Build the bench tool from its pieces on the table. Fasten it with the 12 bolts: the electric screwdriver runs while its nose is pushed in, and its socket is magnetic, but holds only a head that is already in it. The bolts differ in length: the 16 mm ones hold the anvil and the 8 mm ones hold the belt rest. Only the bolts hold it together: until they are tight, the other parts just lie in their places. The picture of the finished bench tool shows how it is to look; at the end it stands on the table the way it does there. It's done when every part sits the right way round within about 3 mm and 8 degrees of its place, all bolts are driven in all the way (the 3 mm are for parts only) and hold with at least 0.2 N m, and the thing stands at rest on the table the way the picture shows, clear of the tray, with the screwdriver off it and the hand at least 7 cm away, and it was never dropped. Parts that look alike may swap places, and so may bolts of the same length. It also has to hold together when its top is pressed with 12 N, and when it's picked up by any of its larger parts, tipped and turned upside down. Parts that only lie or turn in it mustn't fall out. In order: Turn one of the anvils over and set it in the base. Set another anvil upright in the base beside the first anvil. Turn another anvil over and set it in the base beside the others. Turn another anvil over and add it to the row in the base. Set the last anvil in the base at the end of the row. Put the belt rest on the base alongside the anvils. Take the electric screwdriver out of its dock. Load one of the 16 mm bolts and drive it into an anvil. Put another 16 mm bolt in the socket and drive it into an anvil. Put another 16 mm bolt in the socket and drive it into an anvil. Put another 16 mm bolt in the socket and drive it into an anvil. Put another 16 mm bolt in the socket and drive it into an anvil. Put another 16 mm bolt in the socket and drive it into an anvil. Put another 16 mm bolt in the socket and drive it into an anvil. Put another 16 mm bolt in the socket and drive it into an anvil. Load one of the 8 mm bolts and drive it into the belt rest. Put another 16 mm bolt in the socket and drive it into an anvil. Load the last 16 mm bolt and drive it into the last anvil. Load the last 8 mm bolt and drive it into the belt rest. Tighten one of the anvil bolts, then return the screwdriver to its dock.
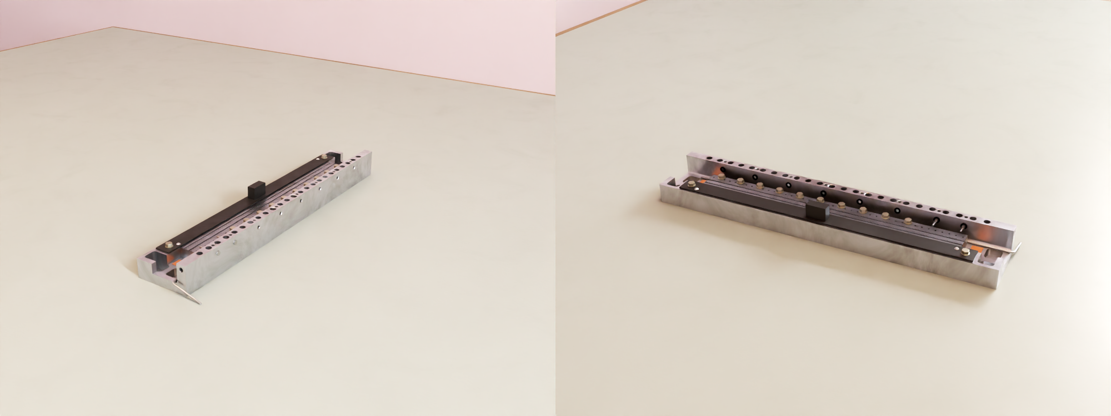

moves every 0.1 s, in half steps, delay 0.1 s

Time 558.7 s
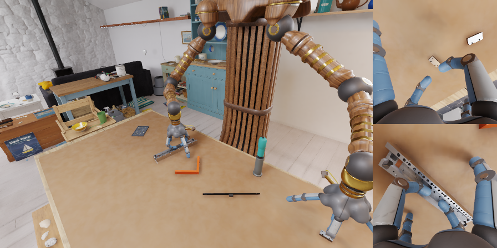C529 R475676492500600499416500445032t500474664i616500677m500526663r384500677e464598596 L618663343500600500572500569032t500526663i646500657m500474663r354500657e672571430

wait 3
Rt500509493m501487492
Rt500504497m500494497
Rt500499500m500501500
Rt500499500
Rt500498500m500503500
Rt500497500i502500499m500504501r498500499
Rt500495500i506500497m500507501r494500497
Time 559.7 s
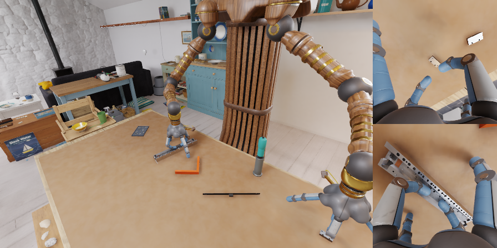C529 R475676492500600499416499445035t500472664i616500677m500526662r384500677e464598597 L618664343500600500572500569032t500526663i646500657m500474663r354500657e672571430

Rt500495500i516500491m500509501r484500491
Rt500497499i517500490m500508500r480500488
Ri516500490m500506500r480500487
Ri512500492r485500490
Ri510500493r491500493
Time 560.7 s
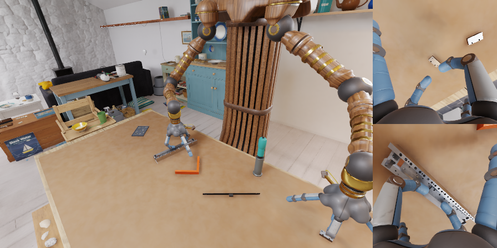C529 R475673492500600499416499446049t500467663i646500657m500535663r354500658e464598597 L618664343500600500572500569032t500526663i646500657m500474663r354500657e672571430

R500456500
R500466500
R498480502
hold
hold
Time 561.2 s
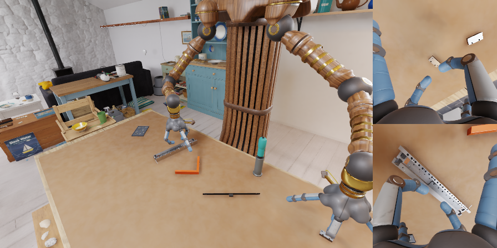C529 R475665492500600499416499445048t500467663i646500657m500534663r354500658e461596596 L618664343500600500572500569032t500526663i646500657m500474663r354500657e672571430

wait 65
L500498502
L500512502
L500532502
L498542502500502500500e481512496
L500542502
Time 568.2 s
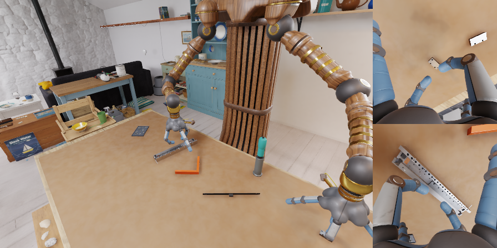C529 R475665492500600499416499445048t500467663i646500657m500534663r354500658e461596596 L618669343500600500573500569032t500526663i646500657m500474663r354500657e670572430

L500536502
L498530502
L499524504
L501518504
L501510504
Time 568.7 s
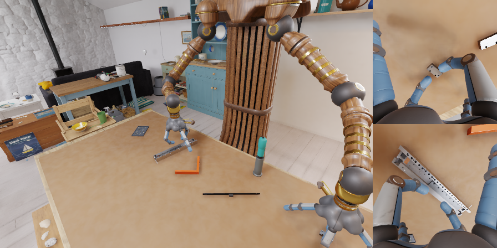C529 R474665492500600499416499445048t500467663i646500657m500534663r354500658e461596596 L617678343500600500573500568032t500526663i646500657m500474663r354500657e666575430

hold
hold
L500496502
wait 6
Lt500498500m500502500
Lt500495500m500505500
Lt500495500m500505500
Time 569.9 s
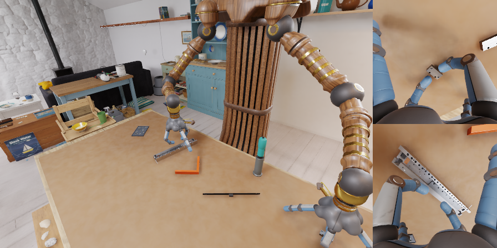C529 R475665492500600499416500445048t500467663i646500657m500534663r354500658e461596596 L617679343500600500573500568030t500525663i646500657m500475663r354500657e666576431

Lt500495500m500505500
Lt500495500m500505500
Lt500495500m500505500
Lt500495500m500506500
Lt500495500m500506500
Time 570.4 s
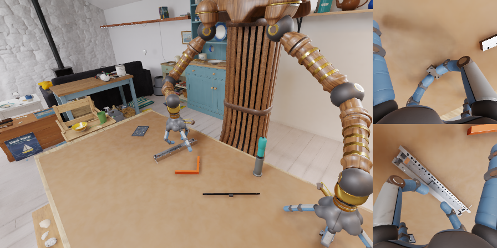C529 R475665492500600499416500445048t500467663i646500657m500534663r354500658e461596596 L617679343500600500573500568015t500517663i646500657m500482664r354500657e666576431

Lt500497497i499500501m500505496r501500501
Lt500497496i495500504m500506494r505500504
Li493500506r507500506
Li492500506m500505496r508500506
Li493500505m500506496r507500505
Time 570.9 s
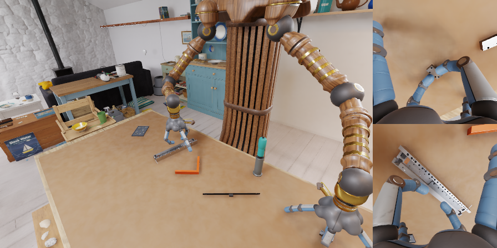C529 R474665492500600499416500445048t500467663i646500657m500534663r354500658e461596596 L617679343500600500573500568013t500516662i642500661m500483663r358500661e666576431

Lt500496498i493500505r507500505
Lt500495497i494500504m500507495r506500504
Li495500504m500508495r506500504
Lt500494496i494500504m500509494r506500504
Li494500504m500510493r505500504
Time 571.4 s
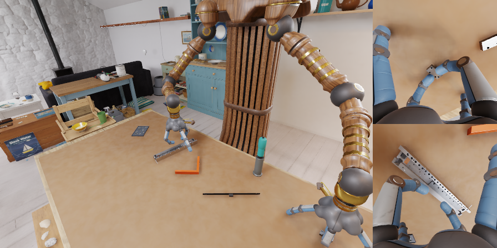C529 R475665492500600499416500445048t500467663i646500657m500534663r354500658e461596596 L617679343500600500573500568013t500516662i632500668m500483663r369500668e666576431

Lt500493495i494500503m500511492r506500504
Li494500504m500512492r507500504
Lt500492494i493500504m500512491r505500503
Li492500504m500513491r507500504
Lt500491494m500514490r508500504
Lt500491493i491500505m500515489r508500505
Li492500504r508500505
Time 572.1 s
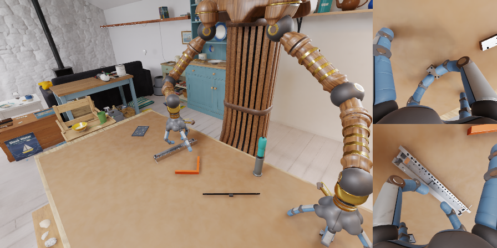C529 R474665492500600499416500445048t500467663i646500657m500534663r354500658e461596596 L617679343500600500573500568013t500516663i627500671m500483663r371500670e666576431

Lr509500505
Lt500490493i491500504r508500504
Li492500504
Li493500504r508500504
hold
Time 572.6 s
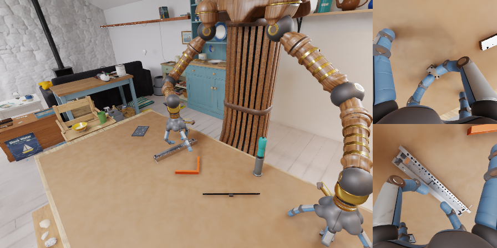C529 R475665492500600499416500445048t500467663i646500657m500534663r354500658e461596596 L617679343500600500573500568013t500516663i625500672m500483663r373500671e666576430

Lr509500505
Li492500504
hold
hold
hold
Lt500490492
Lm501514490
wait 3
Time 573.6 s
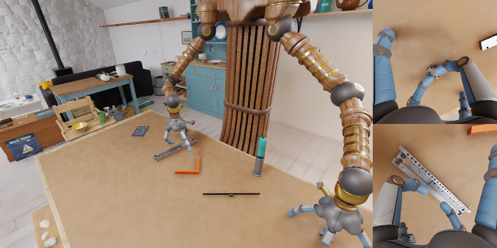C529 R475665492500600499416500445048t500467663i646500657m500534663r354500658e461596596 L618678343500600500573500568013t500516663i625500672m500483663r374500672e666576430

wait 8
R493490508492498493500 L499488506
R483478516483498485500 L496470509
R470466525475496477500e504496577 L491446514i494500503r507500503e520482498
R462458531469494470500 L485426517500502500500i496500502r504500502
R453450537462494465500e511488600 L473426528500502502500
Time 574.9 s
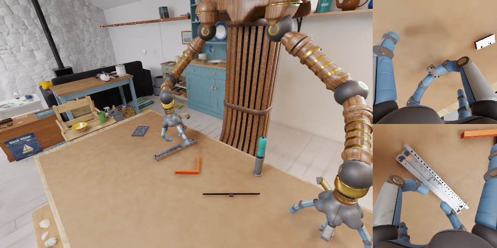C529 R471659494513598485418502443048t500467663i646500657m500534663r354500658e462596607 L616670345500600499573501568012t500516663i617500676m500483663r383500676e669574431

R449444541455494461500 L456438544503504503500
R446442542452492459500 L441454558505506503500
R445444540452492457500 L436470565505506503500m500514490e498506502
R445444540450494457500 L432478566505506505500
R445442538450496457500 L430478566505506505500
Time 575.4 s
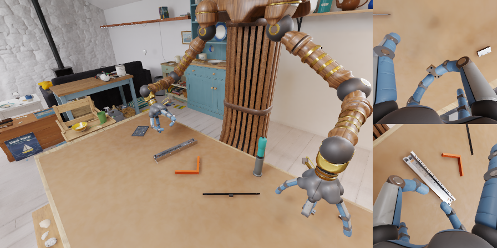C529 R458643504547573451424506436048t500467663i646500657m500534663r354500658e470596631 L602657358497600501576501565012t500515663i615500677m500483663r384500677e674573434

R447442540449496460500 L431476568505506505500e488510501
R447444540449496460500 L429474568505506505500
R451448537449496460500 L429474570505506505500
R455450530449496462500e490508461 L429474570505506505500e480512494
R481460506458498468500 L431476568505506505500
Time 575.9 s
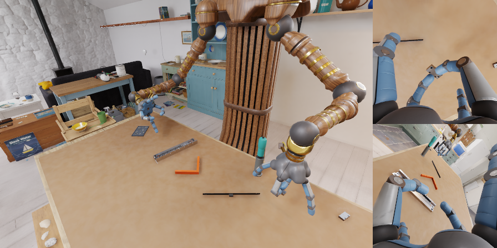C529 R444626513568521429427502431048t500467663i646500657m500534663r354500658e477601630 L582651376493600505579503561012t500515663i615500677m500483663r384500677e672577435

R515474476475498479500 L431476570505506505500
R539486461487498488500 L433478569506506507500e472512494
R539492461 L433478567506506507500
R532498469 L433476567505506505500
R524502479 L431476568505506505500
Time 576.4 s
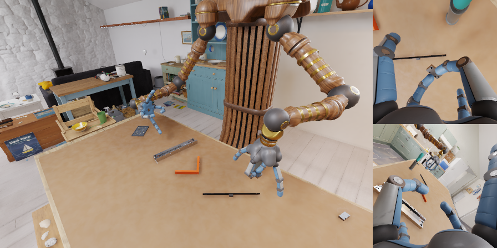C529 R449620506570500428428500430048t500467663i646500657m500534663r354500658e479605622 L563645395489599509582504557012t500515663i615500677m500483663r384500677e666580434

R512500489 L431476570505506505500e459510488
R505500497 L431476570505506505500
L433474567505506505500
L434472567505506505500
L434472567506510509500e457510491
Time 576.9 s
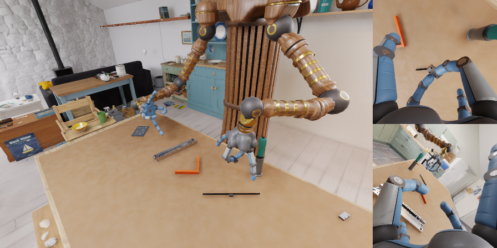C529 R451620503570500428428500430048t500467663i646500657m500534663r354500658e481607620 L544638413485598514585505552012t500515663i615500677m500483663r384500677e655583432

L433476567508516517500
L433482567513522524500
L433486569517530531500
L433488567516532537500e480528523
L434488563515532540500
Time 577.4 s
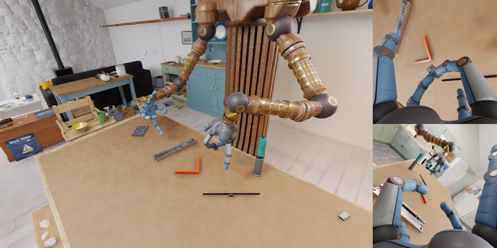C529 R451620503570500428428500430048t500467663i646500657m500534663r354500658e481607620 L524633432471591529592518535012t500515663i615500677m500483663r384500677e645589433

L436488563515532542500
L436488565513530544500
L437488569511528545500
L437490569510526547500
L434488567508524549500e473540547
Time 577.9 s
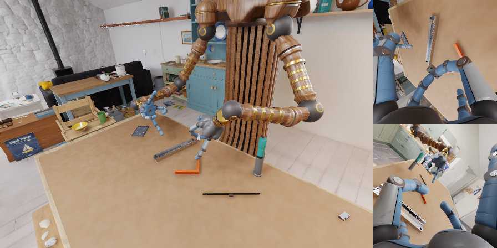C529 R451620503570500428428500430048t500467663i646500657m500534663r354500658e481607620 L505629451450571550585551513012t500515663i615500677m500483663r384500677e640598442

L434486565506522550500
L434488565505520550500
L432490566505518550500
L432490566505514552500
L431490568505512552500e453536559
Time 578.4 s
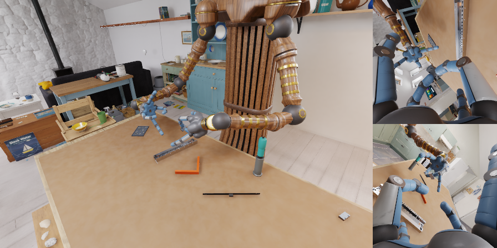C529 R451620503570500428428500430048t500467663i646500657m500534663r354500658e481607620 L485625469436541565555583501012t500515663i615500677m500483663r384500677e630609455

L431488568503508553500
L430488566501506555500
L434492563501504551500e446518546
L441494561501502543500
L452496553502500530500
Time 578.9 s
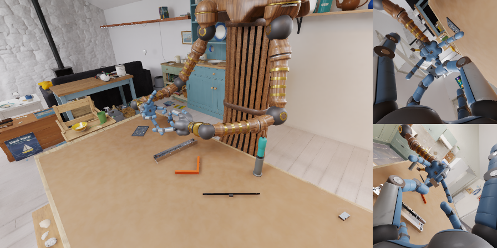C529 R451621503570500428428500430048t500467663i646500657m500534663r354500658e481607620 L466621487431508571511599499012t500515663i615500677m500483663r384500677e616616469

L461498545502498518500
L472498532e477496499
L483498524
L492498512
L499500504
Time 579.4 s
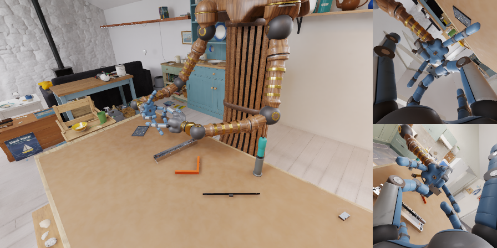C529 R451621503570500428428500430048t500467663i646500657m500534663r354500658e481607620 L457620498430500572500600500012t500515663i615500677m500483663r384500677e608616471

L502498500
hold
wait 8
R510498492500500502500e492496500
R519498484503498503500
R521498481
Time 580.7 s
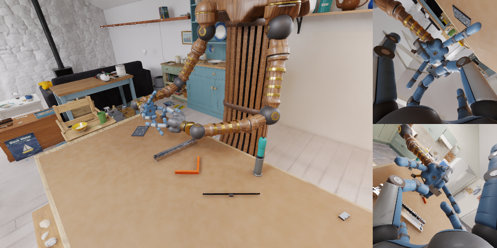C529 R451621503570500428428500430048t500467663i646500657m500534663r354500658e481607621 L456621498430500571500600500012t500515663i615500677m500483663r384500677e608616472

R517498484 Lt500490492
R514498489
R512498491
R509498494
hold
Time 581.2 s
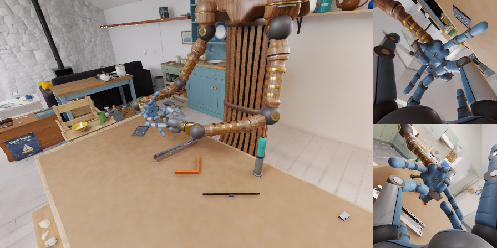C529 R455621499570502429429500430048t500467663i646500657m500534663r354500658e482607619 L456621498430500571500600500012t500515663i615500677m500483663r384500677e608616472

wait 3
Rt500499500m500499500
Rt500504500m500495500
hold
Rm500495500
Rm500495500
Rt500504500m500495500
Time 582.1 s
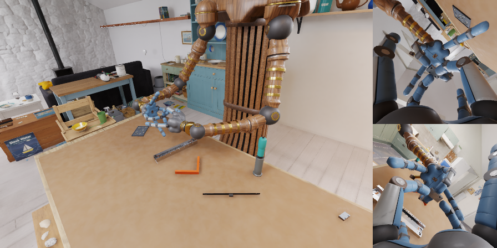C529 R455621498570502429429500430040t500470663i646500657m500529663r354500658e482608619 L456621498430500571500600500012t500515663i615500677m500483663r384500677e608616472

Rt500506500m500494500
Rm500494500
Rt500502498i499500501m500496497
Rt500505495i494500505m500490492r503500502
Rt500509493i493500506m500485489r507500506
